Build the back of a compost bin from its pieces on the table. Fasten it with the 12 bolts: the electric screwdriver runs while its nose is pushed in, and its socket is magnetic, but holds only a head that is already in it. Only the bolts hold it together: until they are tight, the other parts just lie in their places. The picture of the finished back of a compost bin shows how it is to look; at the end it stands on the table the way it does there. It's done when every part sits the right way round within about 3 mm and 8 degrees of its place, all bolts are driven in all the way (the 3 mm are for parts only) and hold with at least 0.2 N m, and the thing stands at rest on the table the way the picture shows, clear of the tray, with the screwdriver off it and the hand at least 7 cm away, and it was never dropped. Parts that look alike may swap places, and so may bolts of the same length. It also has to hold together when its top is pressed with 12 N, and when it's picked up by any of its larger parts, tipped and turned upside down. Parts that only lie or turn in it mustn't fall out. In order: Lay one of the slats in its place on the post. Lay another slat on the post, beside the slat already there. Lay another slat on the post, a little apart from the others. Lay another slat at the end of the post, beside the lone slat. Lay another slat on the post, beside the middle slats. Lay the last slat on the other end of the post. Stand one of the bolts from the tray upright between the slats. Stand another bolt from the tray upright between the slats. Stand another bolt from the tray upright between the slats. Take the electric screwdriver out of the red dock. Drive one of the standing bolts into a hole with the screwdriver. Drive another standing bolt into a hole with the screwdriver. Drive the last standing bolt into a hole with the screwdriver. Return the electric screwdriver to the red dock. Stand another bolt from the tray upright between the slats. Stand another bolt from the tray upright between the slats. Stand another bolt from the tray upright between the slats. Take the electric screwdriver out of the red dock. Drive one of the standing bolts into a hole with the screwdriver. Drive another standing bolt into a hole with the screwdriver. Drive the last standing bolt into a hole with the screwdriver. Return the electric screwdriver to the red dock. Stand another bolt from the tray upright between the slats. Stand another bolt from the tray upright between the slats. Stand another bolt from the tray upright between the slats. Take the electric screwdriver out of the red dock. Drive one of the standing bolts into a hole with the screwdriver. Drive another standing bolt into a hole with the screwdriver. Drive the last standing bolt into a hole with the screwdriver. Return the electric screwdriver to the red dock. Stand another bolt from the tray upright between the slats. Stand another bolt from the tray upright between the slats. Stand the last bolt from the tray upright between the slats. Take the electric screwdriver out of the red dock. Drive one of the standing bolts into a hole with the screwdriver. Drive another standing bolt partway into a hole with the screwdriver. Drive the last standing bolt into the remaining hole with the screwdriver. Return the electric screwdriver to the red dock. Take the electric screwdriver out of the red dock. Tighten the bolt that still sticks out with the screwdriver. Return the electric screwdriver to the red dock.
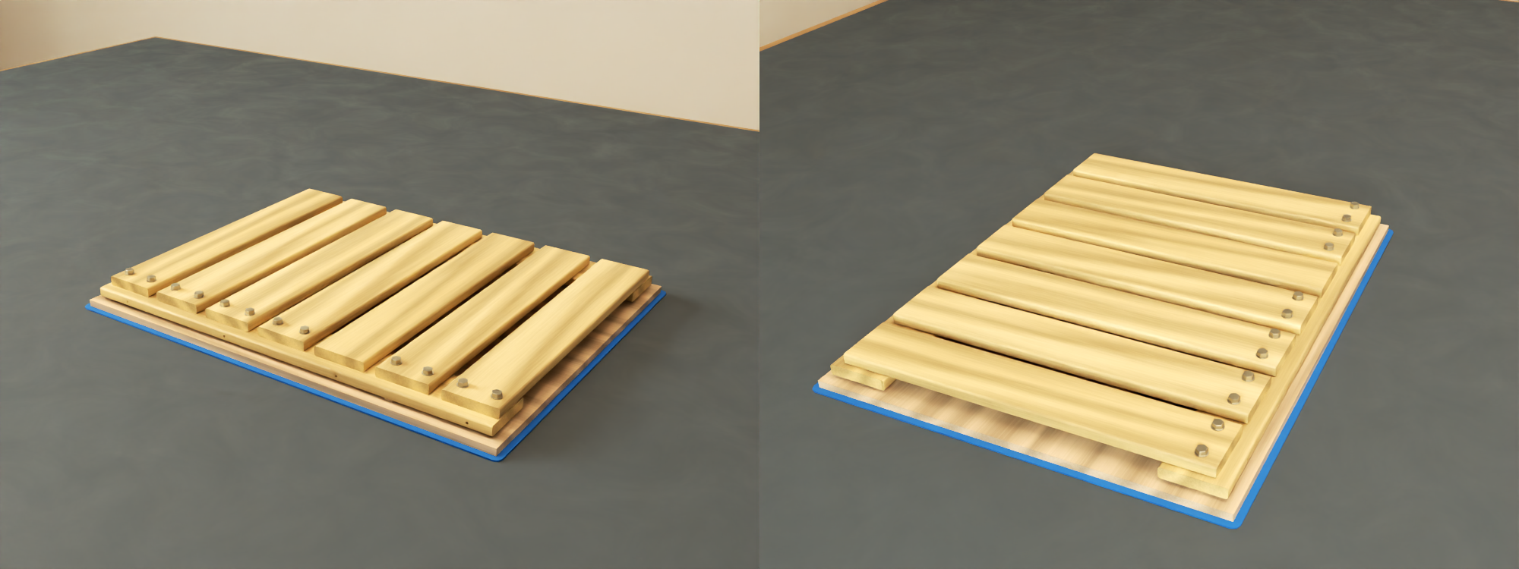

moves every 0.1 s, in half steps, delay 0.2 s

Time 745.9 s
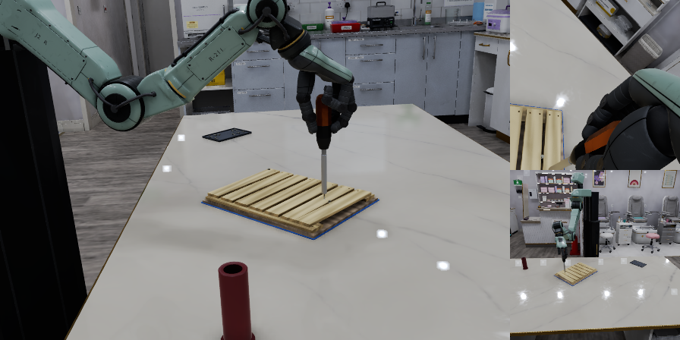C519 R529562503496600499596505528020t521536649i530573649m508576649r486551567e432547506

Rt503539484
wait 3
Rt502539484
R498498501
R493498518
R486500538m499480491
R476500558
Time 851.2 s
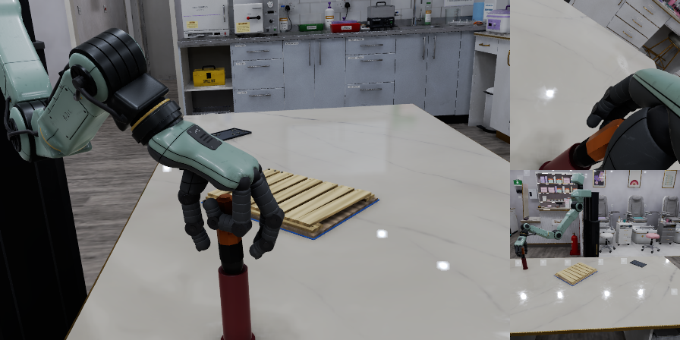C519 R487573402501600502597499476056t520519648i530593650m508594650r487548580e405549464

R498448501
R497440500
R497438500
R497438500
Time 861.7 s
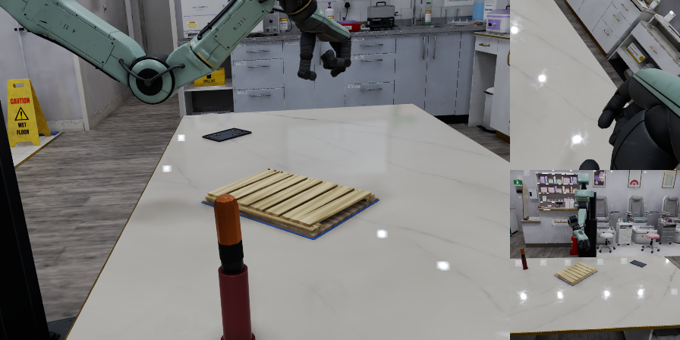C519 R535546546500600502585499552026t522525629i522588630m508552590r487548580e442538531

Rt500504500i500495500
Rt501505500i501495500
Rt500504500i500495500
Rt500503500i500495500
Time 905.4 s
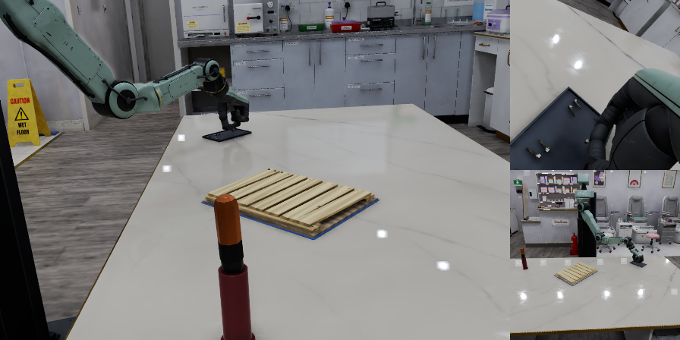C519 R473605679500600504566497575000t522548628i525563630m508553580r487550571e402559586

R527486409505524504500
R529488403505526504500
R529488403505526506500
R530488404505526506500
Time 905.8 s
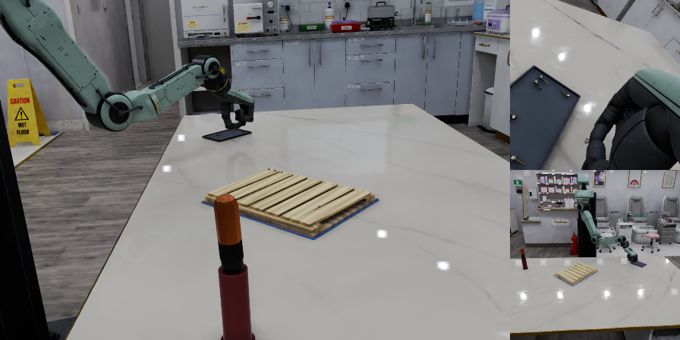C519 R478601660498600508578496562000t522548628i525563630m508553580r487550571e399566575

R531490406504526505500
R531494406505526504500
R530496404505526504500
R530496404505526504500
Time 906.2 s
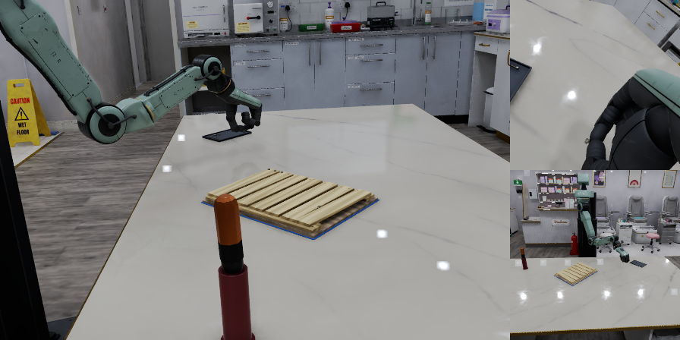C519 R485599639497599514589497545000t522548628i525563630m508553580r487550571e396570565

R532498403505526504500
R532500403505526504500
R533500405506526501500
R531502401506526501500
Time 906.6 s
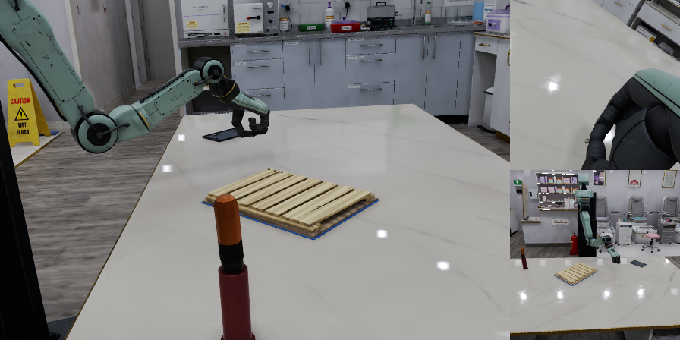C519 R492598618497598520596497526000t522548628i525563630m508553580r487550571e394573556

R526500402506526501500
R526500405506526501500
R525498408506524501500
R525500408506526501500
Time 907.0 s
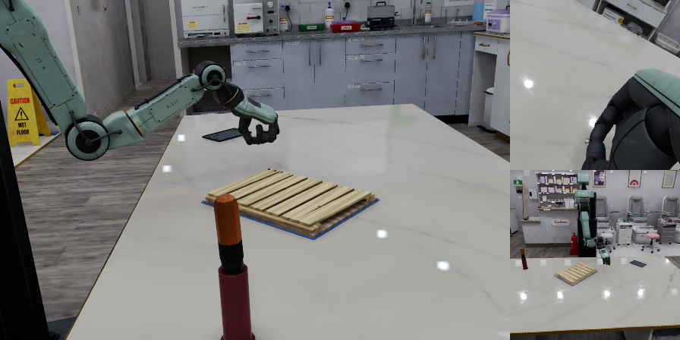C519 R498598597501597525600497506000t522548628i525563630m508553580r487550571e392575549

R527502407507526500500
R529500405506526498500i501498498
R529500405506526498500
R529500405506526498500
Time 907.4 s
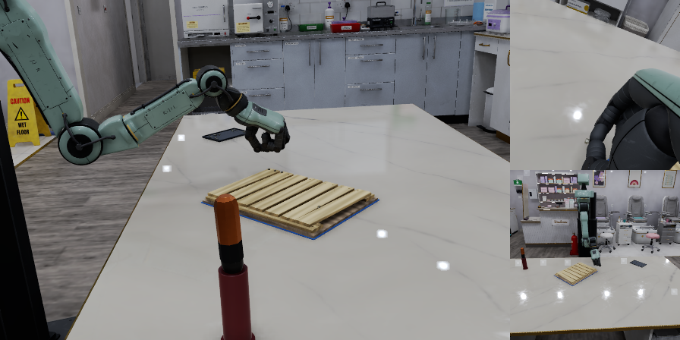C519 R505598576507595530599497487000t522548628i525563630m508553580r487550571e391575544

R529500405504526499500t500502500
R529500403506526498500
R528502401506526498500
R530504404505526496500
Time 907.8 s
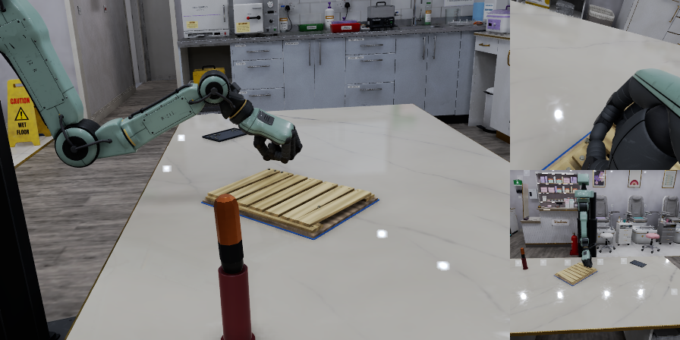C519 R511598555514593534594498467000t522548628i526564630m508553580r487550571e392575540

R530506407505526496500
R527506407505526496500
R526506405505526496500
R526506405505526496500
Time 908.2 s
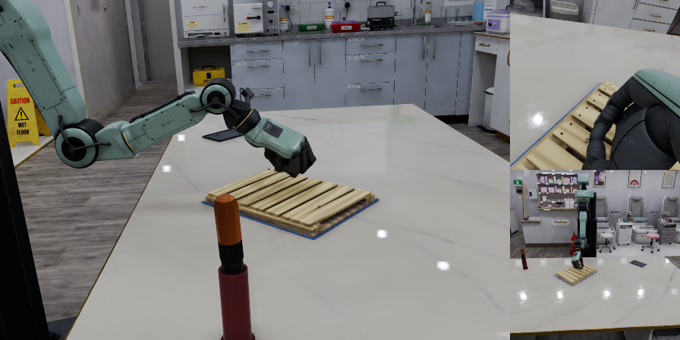C519 R518599533522591535586498449000t522548628i526564630m508553580r487550571e395574535

R524506406505526496500
R525504411504526495500
R522506420504524495500
R515506441502518496500
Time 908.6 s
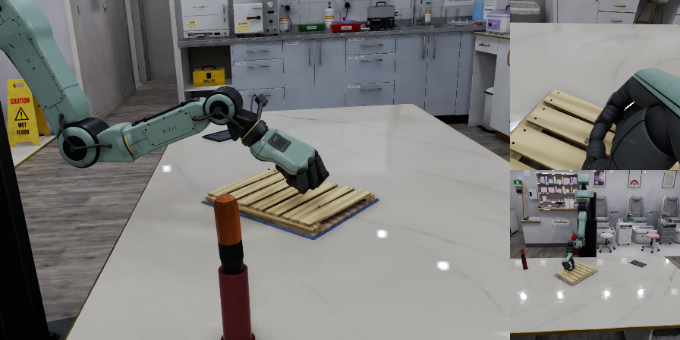C519 R524600512532589534575499433000t522549628i526564630m508553580r487550571e399572530

R511506464500510497500
R505502484
R500500497500502500500
hold
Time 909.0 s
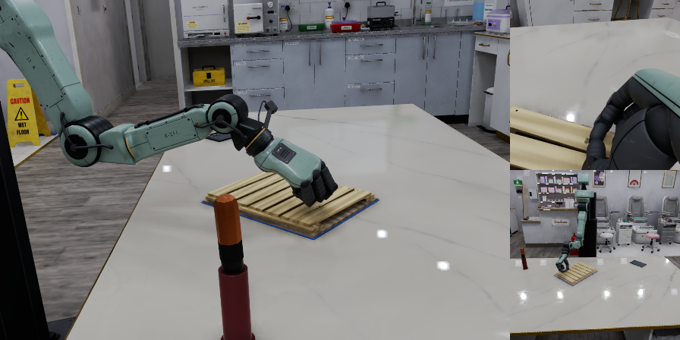C519 R527601503536587532569498427000t522549628i526564630m508553580r487550571e402571527

hold
hold
hold
hold
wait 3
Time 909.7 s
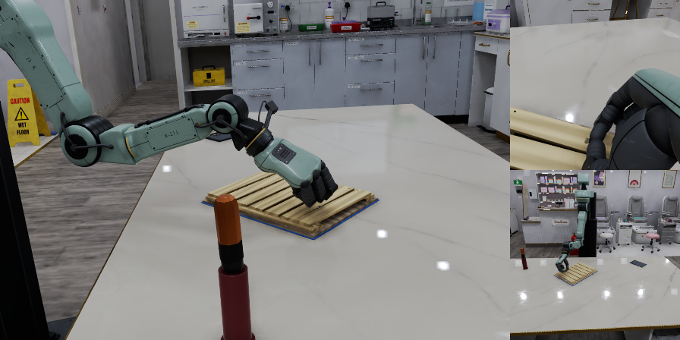C519 R527601503536587532568499427000t522549628i526564630m508553580r487550571e401571527

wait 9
R506504505i500497499
R515510513
R520516520
R521518521
R518516517
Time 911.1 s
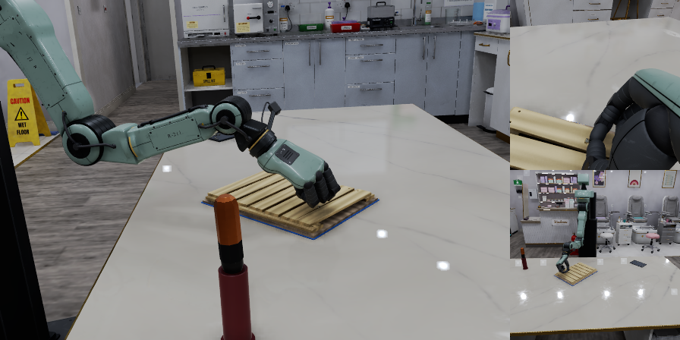C519 R530603505536587532568499427000t522548629i525563630m508553580r487550571e403570528

R509512508
hold
R500502500
hold
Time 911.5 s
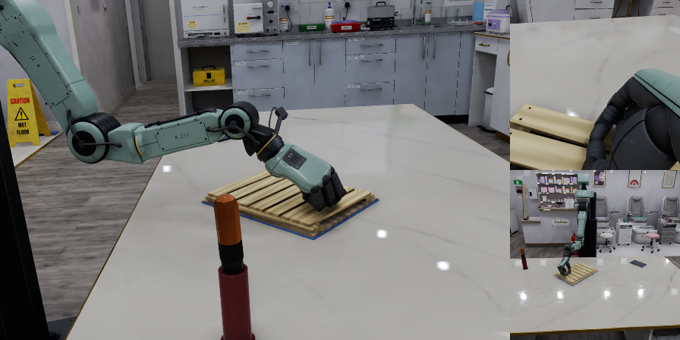C519 R532606508536588532568499427000t522548629i525563630m508553580r487550571e405570529

hold
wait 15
Rt501502499
hold
hold
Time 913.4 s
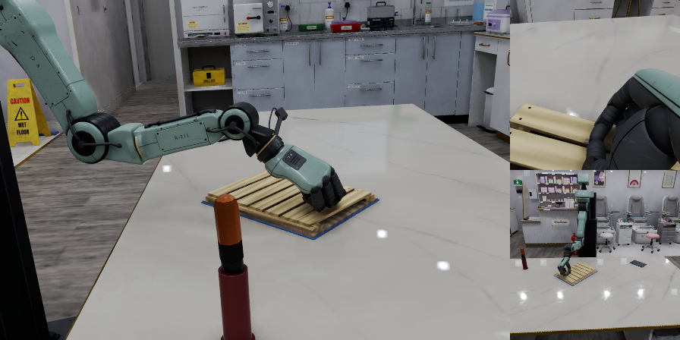C519 R532606508536587532568499427000t522548629i525563630m508553580r487550571e405570529

hold
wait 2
Ri500498499
Rt500501500i500499500
Rt500499500i500501500
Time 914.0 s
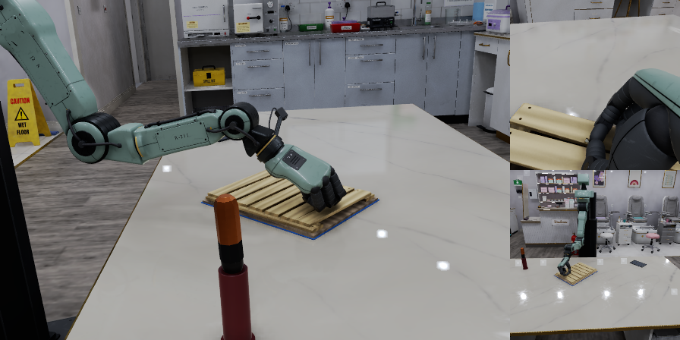C519 R532606508536587532568499427000t523548629i525563630m508553580r487550571e405570529

hold
hold
Rt500497500i500504500m500500503r500499503
Ri499504500m500499506r500499505
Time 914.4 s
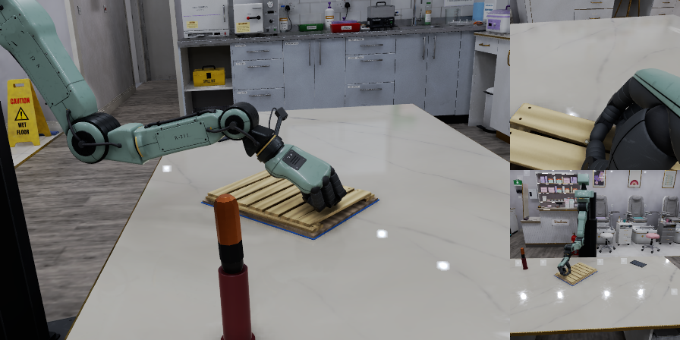C519 R532606508536587532568499427000t523547629i525564630m508553580r487550571e405570529

Rm500500507r500499506
Rm500500506r500499505
Rm500500503
Rm500500502r500500502
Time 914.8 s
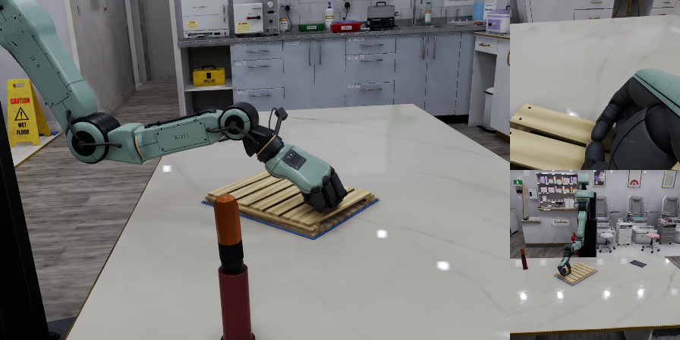C519 R532606508536587532568499427000t523545629i524568631m508553587r487548578e405570529

R498494501
R497486500
R490482490
R481482479
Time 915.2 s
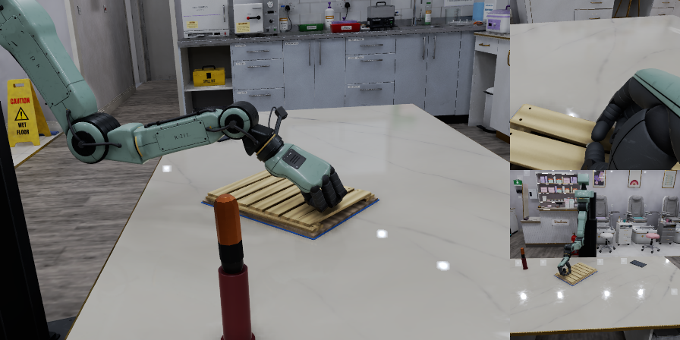C519 R532605508536587532568499427000t523545629i524568631m508553589r487548579e405570529

R477484477
R480488480
R488494487
hold
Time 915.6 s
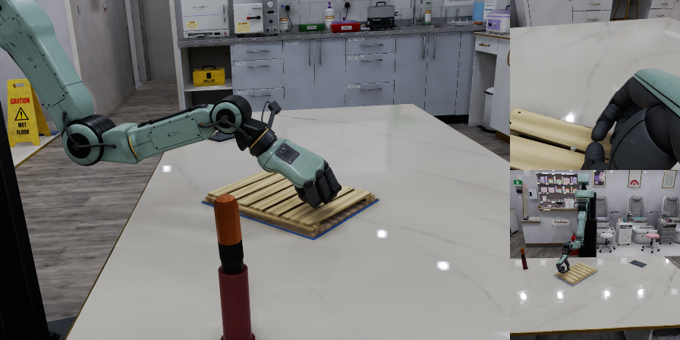C519 R528601503537587532568498427000t523545629i524568631m508553589r487548580e402571527

hold
hold
hold
hold
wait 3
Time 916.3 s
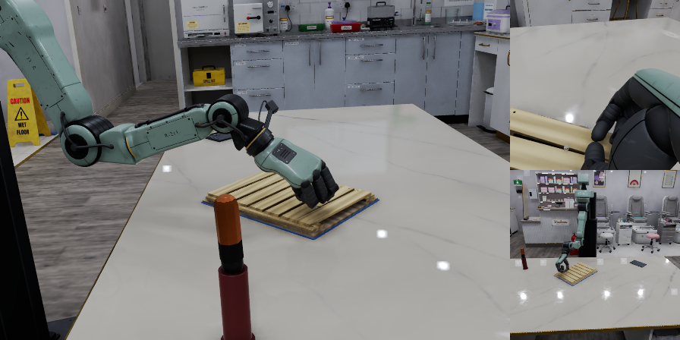C519 R527601503536587532568499427000t523545629i524568631m508553589r487548580e402571527

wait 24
R500490503
R499478506
R495478526498496501500
R488486550497492502500
R482496572495488504500
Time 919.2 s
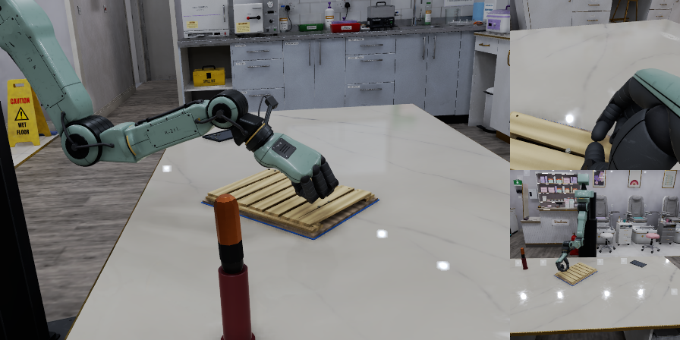C519 R527597505536588532569498428000t523545629i524568631m508553589r487548580e402571528

R475500589494484505500
R471502595494484505500
R473502596495484504500
R473500596496482505500
